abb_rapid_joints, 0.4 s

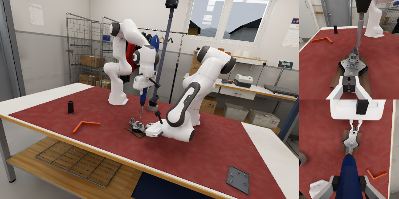R joints 41 -3 8 129 0 53 -28, 401 23 288, 1 1 -100, 97 -24 1, 34. L joints -19 36 28 133 71 66 19, 452 106 88, -26 -94 -20, -96 27 0, 3. Camera 1262 303 576, -90 -25 -35, -31 94 13
T_ROB_R: MoveAbsJ [40.6,-3.3,7.7,129.4,0.4,53.3,-28.0], vmax, fine, tool0;
T_ROB_R: g_MoveTo 34.3;
T_ROB_L: MoveAbsJ [-19.3,35.9,28.3,132.7,70.7,66.4,19.3], vmax, fine, tool0;
T_ROB_L: g_MoveTo 3.2;

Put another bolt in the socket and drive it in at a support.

T_ROB_R: MoveAbsJ [40.6,-2.1,8.1,134.0,0.7,47.9,-26.9], vmax, fine, tool0;
T_ROB_R: g_MoveTo 24.2;
T_ROB_L: MoveAbsJ [-18.3,37.1,28.8,132.3,71.7,65.0,18.7], vmax, fine, tool0;
T_ROB_L: g_MoveTo 6.6;
